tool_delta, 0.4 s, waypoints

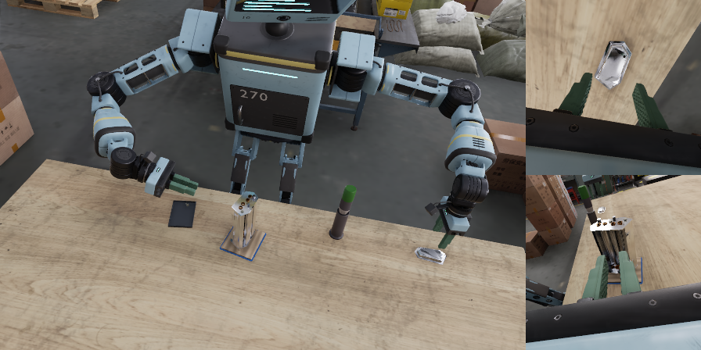R -141 812 814, 95 24 -17, -18 0 -98, 16. L 617 911 764, 0 100 0, 7 0 100, 56. Base. Camera 1007, 5 67 74, 100 -8 0

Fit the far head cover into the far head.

R500500500500500500500 L469495518500500509500 B500500500
